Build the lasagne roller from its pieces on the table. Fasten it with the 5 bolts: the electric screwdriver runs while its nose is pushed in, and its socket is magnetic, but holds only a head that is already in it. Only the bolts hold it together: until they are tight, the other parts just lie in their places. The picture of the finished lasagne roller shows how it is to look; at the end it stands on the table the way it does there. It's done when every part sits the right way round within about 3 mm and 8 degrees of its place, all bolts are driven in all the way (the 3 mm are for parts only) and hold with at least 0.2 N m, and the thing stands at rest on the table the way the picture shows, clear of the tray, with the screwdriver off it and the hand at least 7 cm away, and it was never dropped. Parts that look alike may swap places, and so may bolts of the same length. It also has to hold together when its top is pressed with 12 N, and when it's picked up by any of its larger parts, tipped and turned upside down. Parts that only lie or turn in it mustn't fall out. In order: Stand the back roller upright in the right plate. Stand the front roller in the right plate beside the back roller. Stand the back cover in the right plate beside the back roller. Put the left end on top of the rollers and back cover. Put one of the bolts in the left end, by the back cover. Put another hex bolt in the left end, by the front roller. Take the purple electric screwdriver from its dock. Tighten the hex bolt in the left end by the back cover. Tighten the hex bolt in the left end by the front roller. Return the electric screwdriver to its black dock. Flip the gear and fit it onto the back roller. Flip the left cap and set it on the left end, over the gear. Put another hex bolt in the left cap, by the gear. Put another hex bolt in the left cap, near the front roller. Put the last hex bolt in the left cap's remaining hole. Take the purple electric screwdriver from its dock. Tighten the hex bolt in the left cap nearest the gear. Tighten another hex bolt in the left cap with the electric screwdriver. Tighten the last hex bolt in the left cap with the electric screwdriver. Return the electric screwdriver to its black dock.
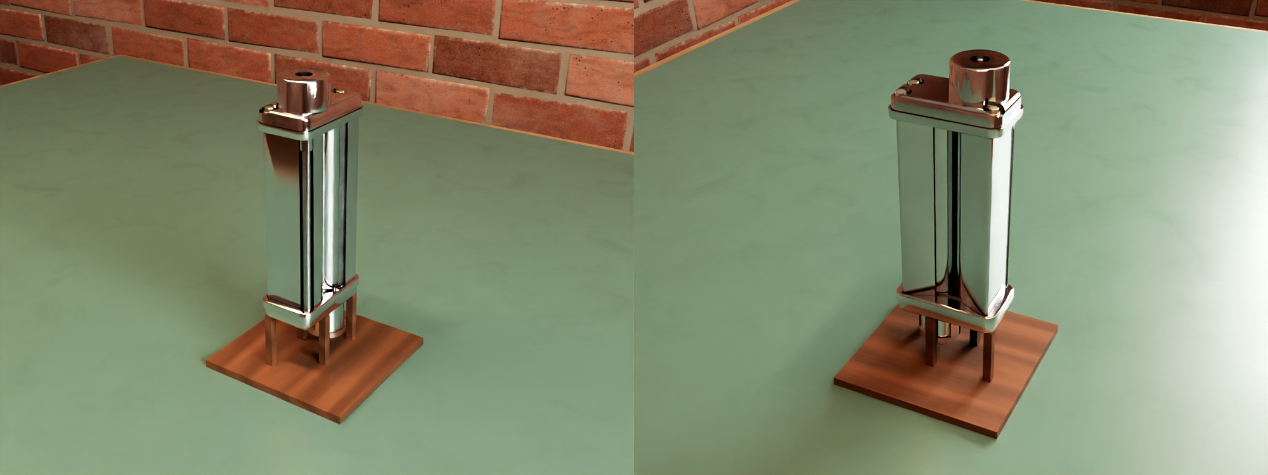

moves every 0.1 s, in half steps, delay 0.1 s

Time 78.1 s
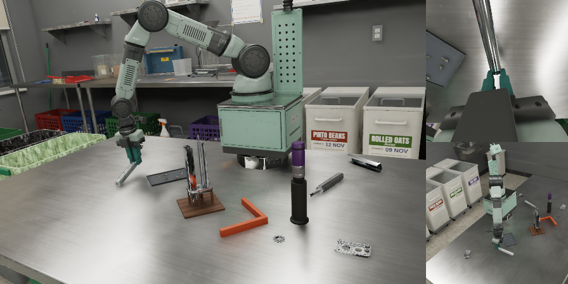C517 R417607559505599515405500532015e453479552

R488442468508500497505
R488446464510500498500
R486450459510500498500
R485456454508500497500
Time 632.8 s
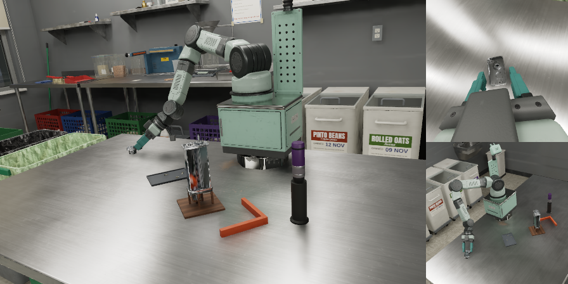C517 R406610619423564498497500600054e485502643

hold
R500500500500500500492
hold
R500500500500500500492
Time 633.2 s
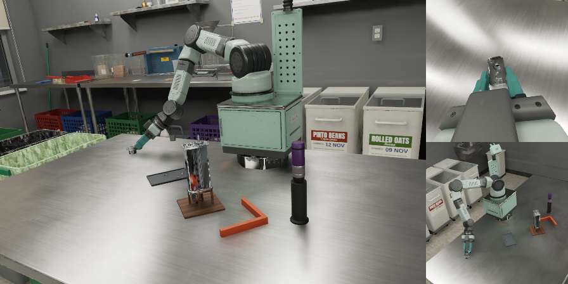C517 R406610619423564498498500600040e485502642

hold
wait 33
R500490500499498497500
R498478499
R497470497502496490500
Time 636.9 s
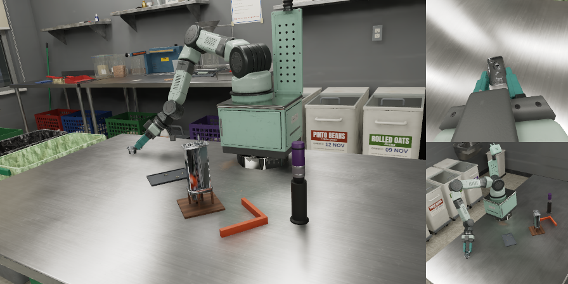C517 R406609619424564498498500600039e485501642

R500474491505490483500
R501470487509484471500
R501466483510480458500
R500462480513476451500
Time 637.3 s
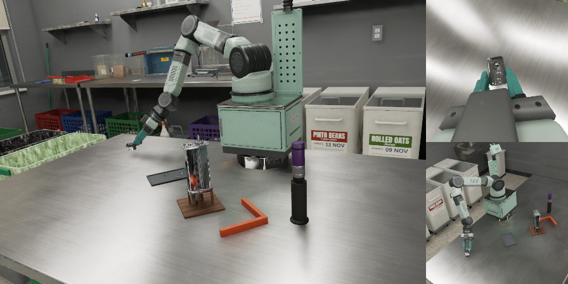C517 R406604618432573495491498600039e482489636

R501466478516474448500
R503474479518472449500
R501482478520470450500
R501490483521470452500
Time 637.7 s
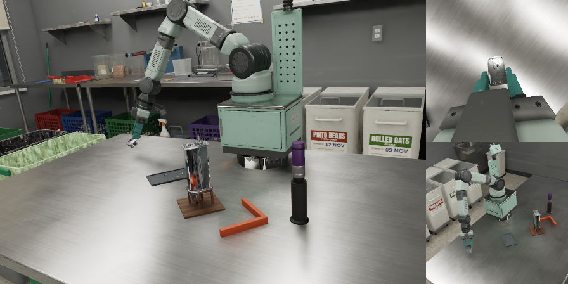C517 R406597614464593494471494596039e471474614

R501494483525470454500
R502498486528470456500
R499500487531468455500
R500502489532470457500
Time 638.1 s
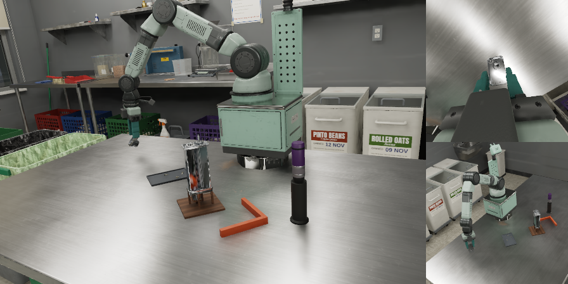C517 R406596610496600506449493586039e460474595

R499504488534470458500
R498506490537470462500
R495510491539470461500
R495514491541472461500
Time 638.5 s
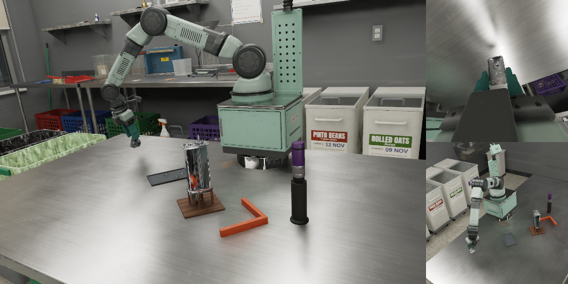C517 R406596608521592531430492571039e450484579

R497518492540476463500
R497520492539478467500
R497520492535482470500
R494518493528484475500
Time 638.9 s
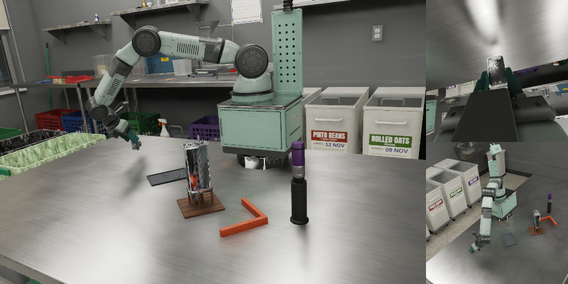C517 R405599606535572560416495555039e443501564

R495514496521488483500
R497514497514492489500
R498518499
R498520499
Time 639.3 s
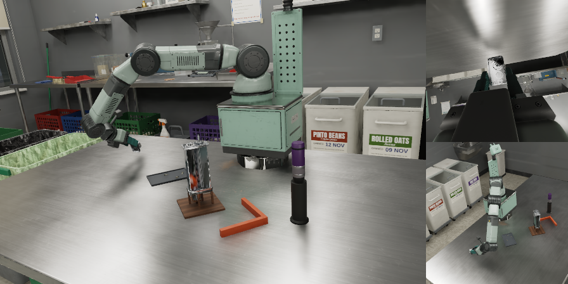C517 R404602605538555574412499547039e441514557

R500516500
R500508500
hold
hold
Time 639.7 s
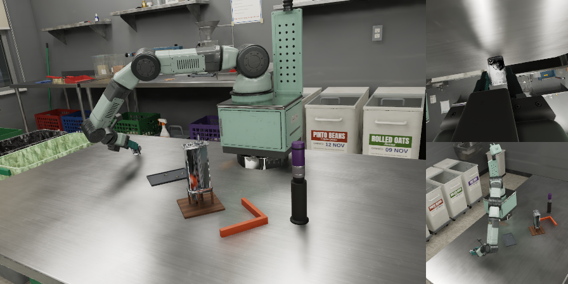C517 R404606605538555574411499546039e441517557

R500500500501500498500
hold
hold
hold
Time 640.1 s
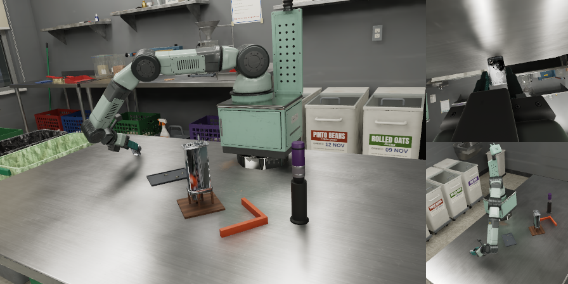C517 R404606605539555574411500546039e441518557

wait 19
R500502500
R500504500
R501504498
R501504498
R500504500
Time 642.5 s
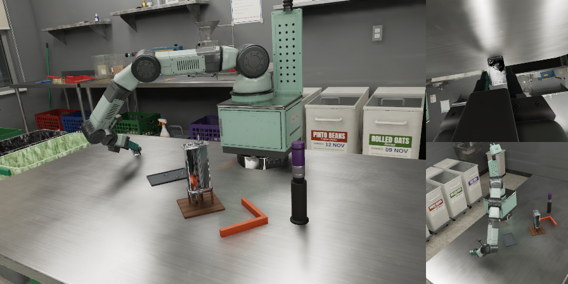C517 R404606605539555574411500546039e441519557

R502504501
R500500500
hold
hold
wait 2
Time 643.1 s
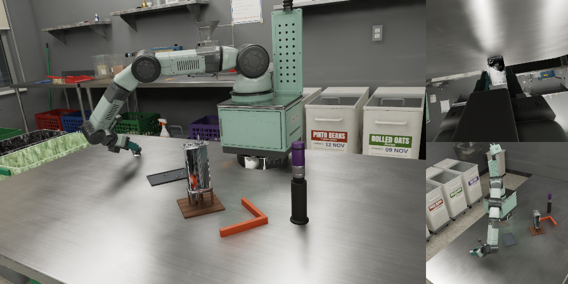C517 R404607605539554574411500546039e441519557

hold
R500500500500500500508
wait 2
R499500497497500503500
R496500494488500508500
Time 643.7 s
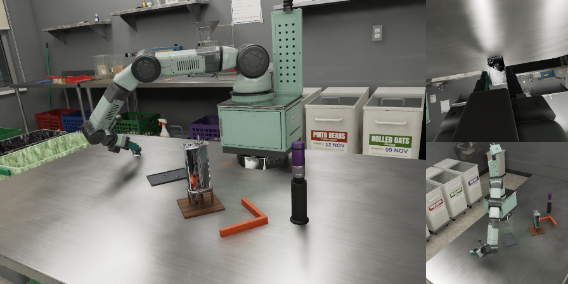C517 R404607605539555574411500546040e441519557

R494502489477500512508
R491504485469500515500
R490506483466500518500
R491508481463500519500
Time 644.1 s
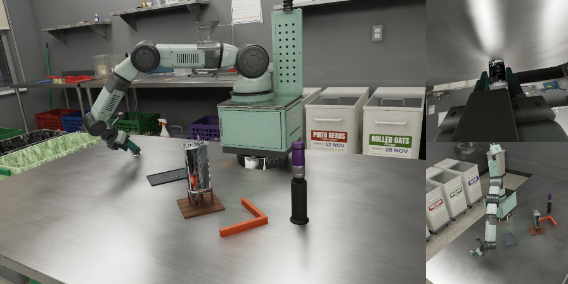C517 R403607602533569564411499547040e441511560

R491508481462500520500
R492508483463500519500
R492510483463500519500
R491510485463500519500
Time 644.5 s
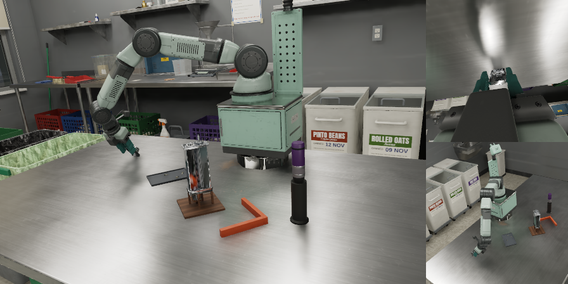C517 R401609598522587543411499546040e443499568

R493512486463500519500
R495514487463500519500
R494514489464500517500
R495514491467500516500
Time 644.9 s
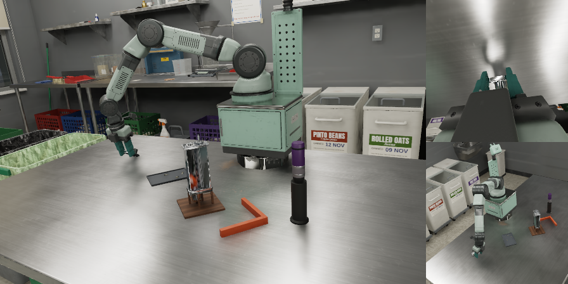C517 R400612595509598519411499546040e447493581

R497514492473500512500
R498514495481500509500
R498514495489500506500
R499514497
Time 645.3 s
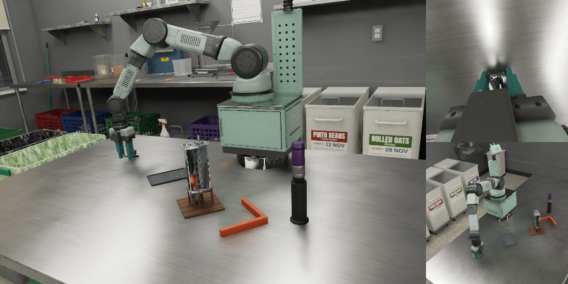C517 R399615594501600502411500546040e450492593

R499512497497500501500
R498512499
hold
R500504500
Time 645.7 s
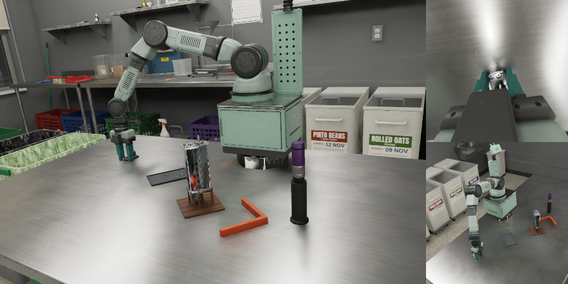C517 R399617593500600500411500546040e450494595

hold
hold
hold
R499500502500500500514
hold
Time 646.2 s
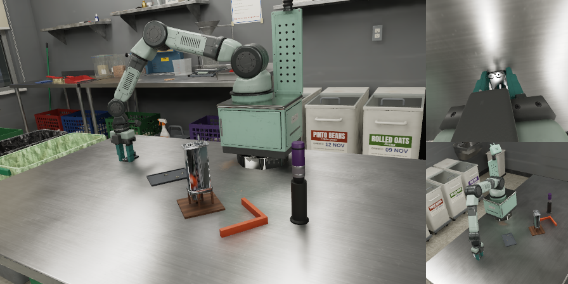C517 R399617593500600500411500546040e449495595

R500500500
hold
hold
hold
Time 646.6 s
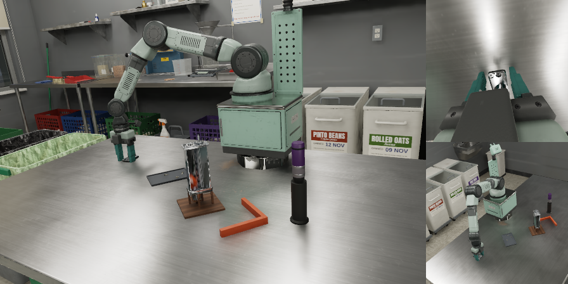C517 R399617593500600500411500546054e449495595

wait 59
R501500503
R503500508
R506498516
R511498520
R512498523
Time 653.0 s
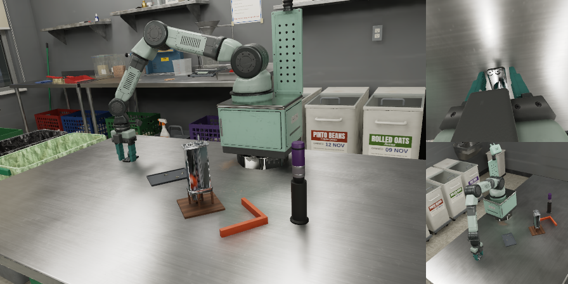C517 R399617596500600500411500546054e450495596

R510500517
R507500514
R506500507
hold
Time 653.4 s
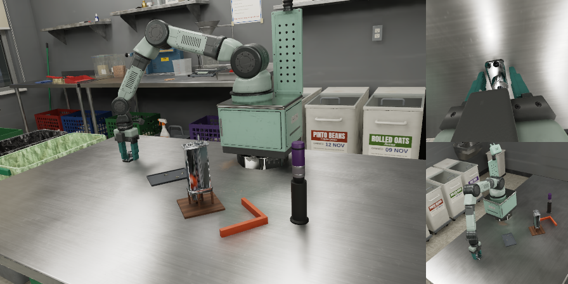C517 R401617599500600500411500546054e451494599

hold
R500500500500502500460
R500500500500502500460
R498500499500500500460
hold
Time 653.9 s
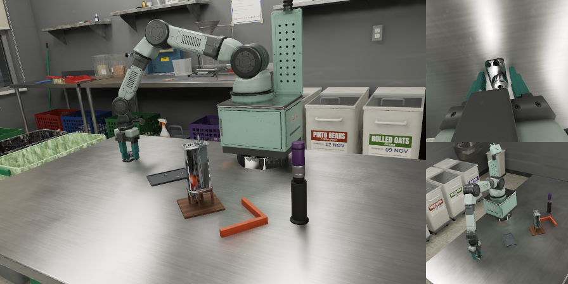C517 R402617599500600500412500547054e451494599

R500500500500500500460
hold
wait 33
R501494498
R501482498
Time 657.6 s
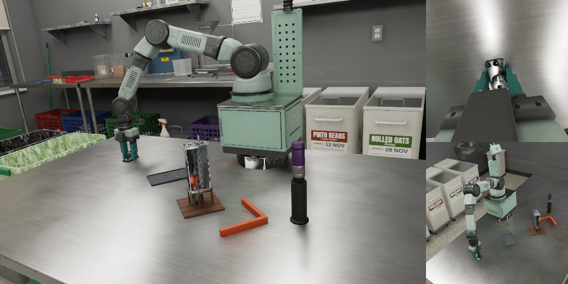C517 R401617599500600500412500547040e451494599

R506470492500502500500
R517464477500504500500
R528464458500508500500
R539464441500512500500
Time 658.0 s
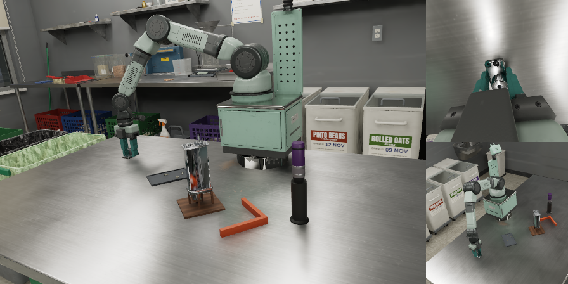C517 R403612597500600500412500548040e453488597

R550464428500514500500
R555460420501514498500
R556460418499516497500
R556456413498516499500
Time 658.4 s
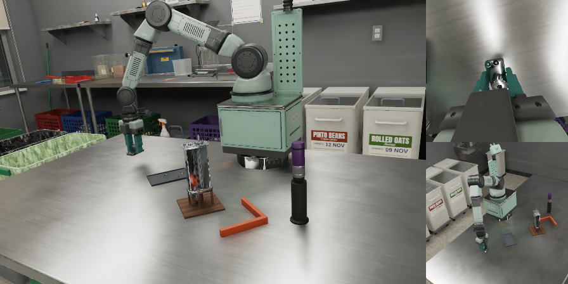C517 R413604583499600500417499556040e456476586

R556458413500516500500
R559460412501516498500
R560464415501516498500
R559460417500516500500
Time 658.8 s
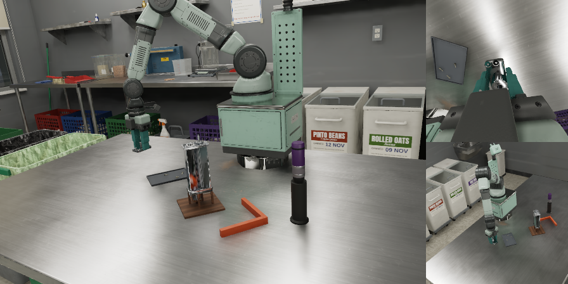C517 R425596565500600500425500566040e461464572

R557460416498516499500
R557460416499516497500
R558462414501516498500
R558462414500516500500
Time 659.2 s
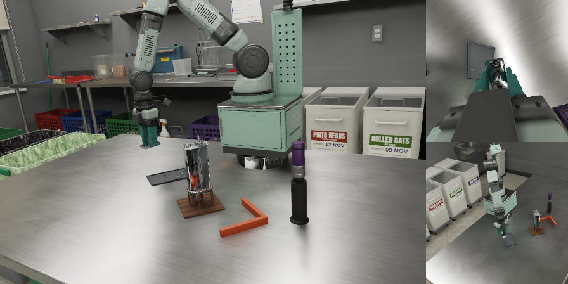C517 R437588547500600500433500574040e470455559

R559462412500516500500
R558462414498516499500
R559460412498516499500
R559458412500516500500
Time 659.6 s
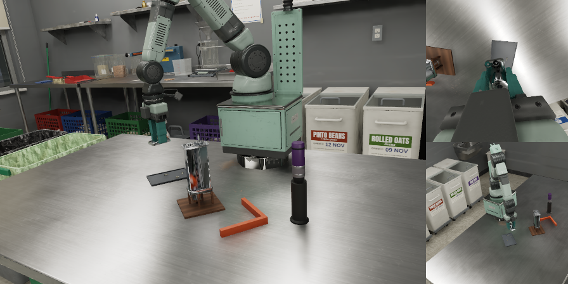C517 R449580529500600500442500582040e482449547

R557460416501516498500
R555460415499516497500e551482474
R553460414498516499500
R553460414500516500500
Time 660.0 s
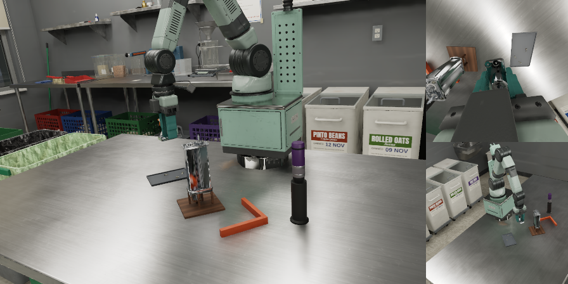C517 R461571511501600500453500588040e494444539

R555462415500516500500
R556462418500514500500
R551466424500514500500
R544470434498512499500
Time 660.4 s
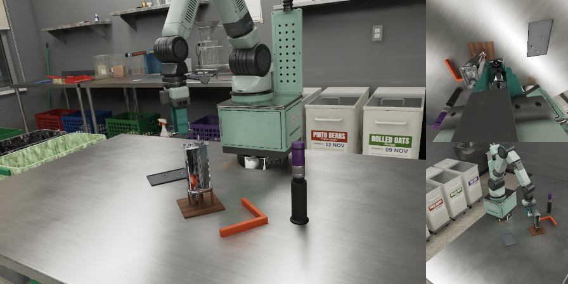C517 R472563493500600500463500593040e504442534

R534476447498510499500
R527482459500508500500
R518492469500506500500
R511506485
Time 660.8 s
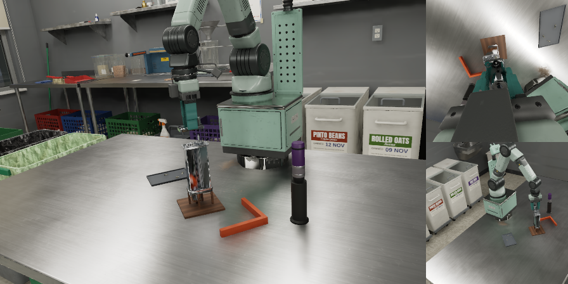C517 R480558482500600500470500595040e510441531

R504514495
R501518498
R500516500
hold
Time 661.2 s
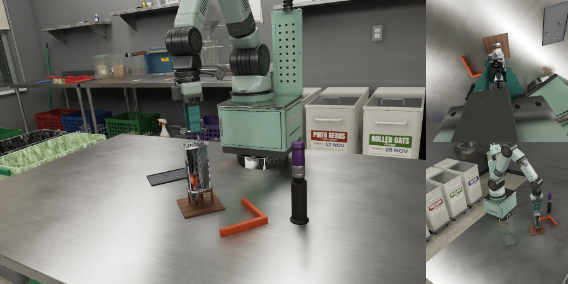C517 R482560479500600500471500596040e509442529

hold
hold
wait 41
R500504500
R500508500
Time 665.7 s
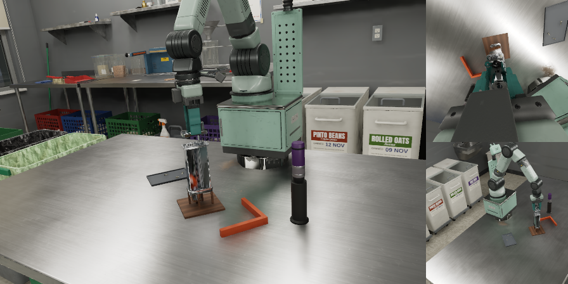C517 R482561480500600500471500596040e509443528

R500512500
R500512500
R502512501
R502512501
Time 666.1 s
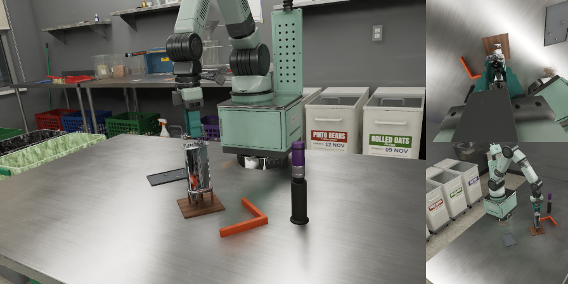C517 R482563480500600500471500596040e508444527

R500510500
R500510500500498500500
R500510500
R502514501
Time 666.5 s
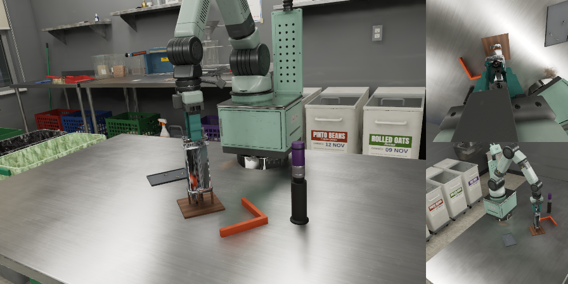C517 R482566480500600500471500596040e507444525

R502510501
R502506501500502500500
R500502500
R500500500500500500500
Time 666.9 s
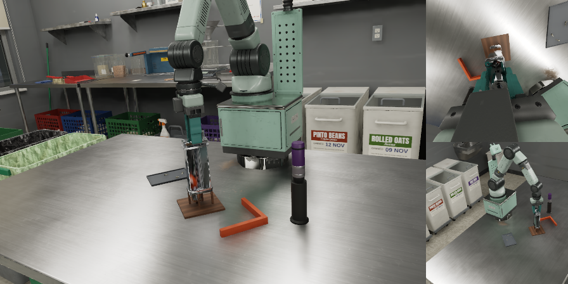C517 R481568480500600500471500596040e507445524

R500500500
hold
R500500500500498500500
R502500501
hold
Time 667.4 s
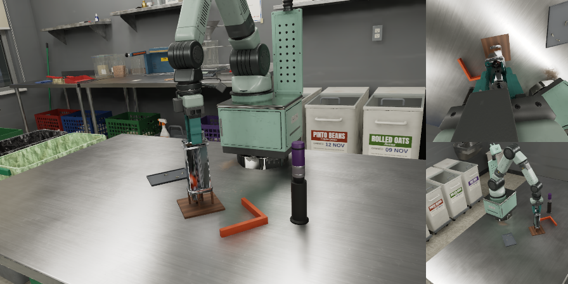C517 R481568480500600500470500596040e507445524

R499500502
hold
R500502500
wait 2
R500504500
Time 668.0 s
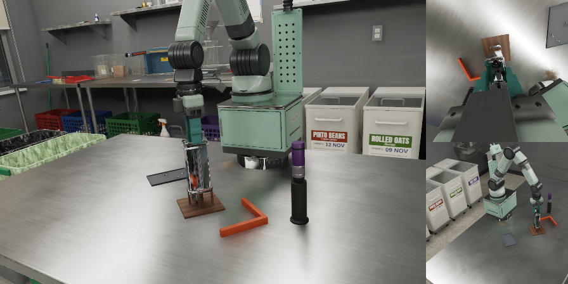C517 R481568480499600500470500595040e507445524

R500506500501502498500
R500506500
R500504500500502500500
hold
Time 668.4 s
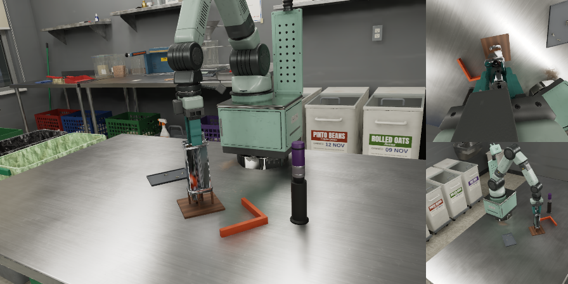C517 R481569480500600500471500596040e506446523

hold
hold
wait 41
R502502501500500500514
R502502501500500500512
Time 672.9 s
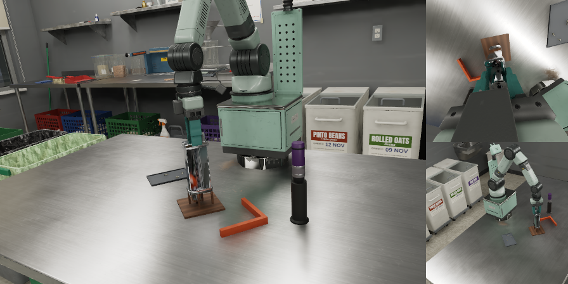C517 R481569480500600500471500596040e506446523

hold
hold
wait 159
R500498500
R498486499
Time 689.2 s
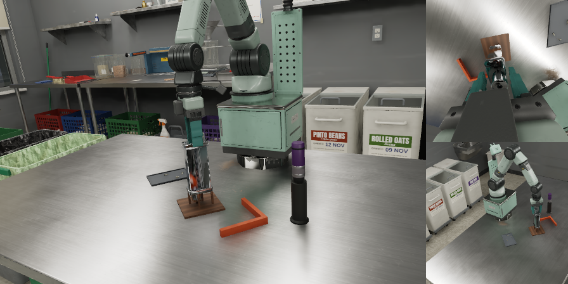C517 R482569480500600500471500596052e506446523

R498472499
R499458502
R498452505503498499491
R493460516505494494500
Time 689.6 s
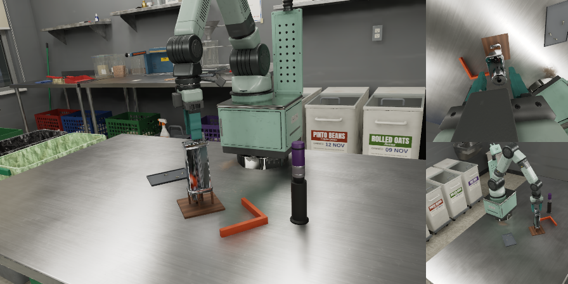C517 R481563480500600500471500596052e508444526

R487478534509488489472
R478494554515480481500
R471502570523472473487e448514508
R466504586527468468500
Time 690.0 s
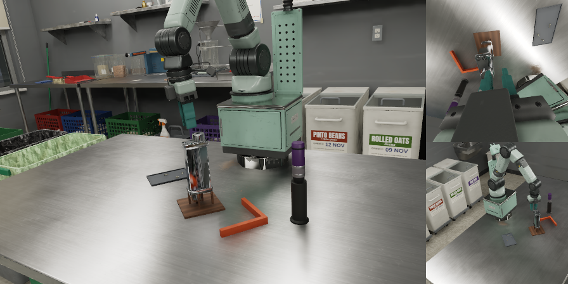C517 R478559488510599509461496592017e506442531

R461502597529464465500
R459506598529462465500
R459514591529464465500
R462534581527468468500
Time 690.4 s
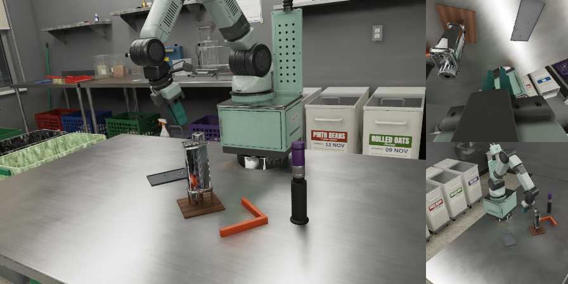C517 R470560508528590533437492577016e493447531

R465554568523472473500
R473574556521476478500
R478586545516482483500
R484598541513484486500
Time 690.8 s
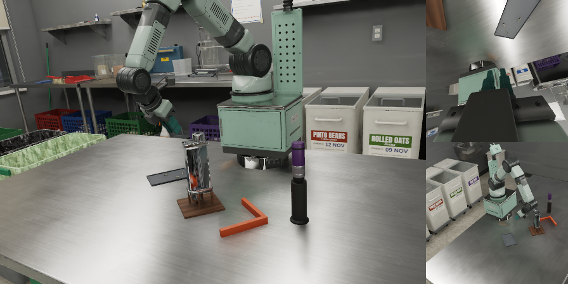C517 R464572521536577553422494562016e480460525

R485600539510484487500
R482596536509486489500
R480590535509488489500
R484580530509490491500
